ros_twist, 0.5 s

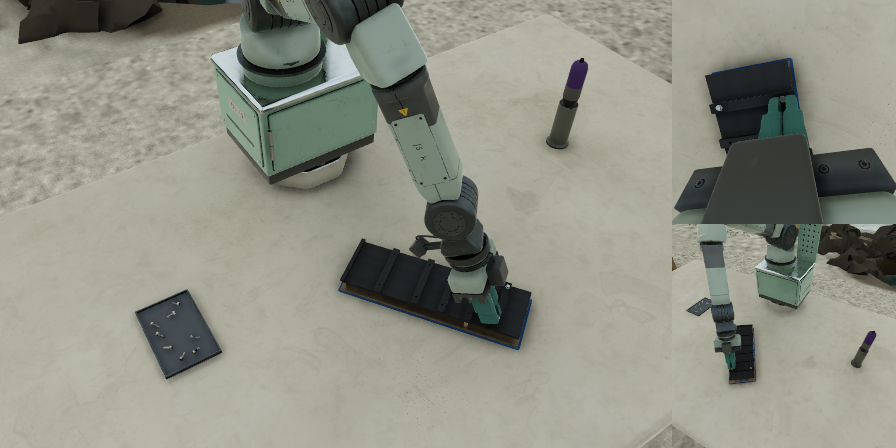R 548 33 50, 32 23 -92, 57 -82 0, 6. Camera 944 -500 898, -59 36 -72, 53 85 -1

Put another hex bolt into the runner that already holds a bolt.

twist: {linear: {x: 0.000, y: 0.000, z: -0.008}, angular: {x: 0.00, y: 0.00, z: 0.00}}
gripper: {position: 0.000}
